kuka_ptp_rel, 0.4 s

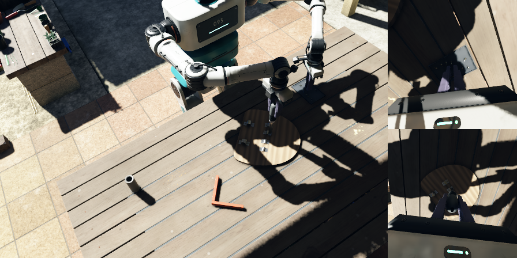R joints 93 2 -92 67 -86 89 -24, 502 33 182, -1 0 -100, 100 -1 -1, 31. L joints 57 68 -76 109 -109 79 -69, 401 347 40, 1 3 -100, -93 36 0, 8. Torso joints 368. Base. Camera 1113 -584 1287, -54 21 -81, 51 85 -12

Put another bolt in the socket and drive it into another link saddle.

R: PTP_REL {A1 0.01, A2 -0.14, A3 0.00, A4 0.15, A5 0.01, A6 -0.01, A7 0.29}
R: GRIP(21.8)
L: GRIP(9.3)
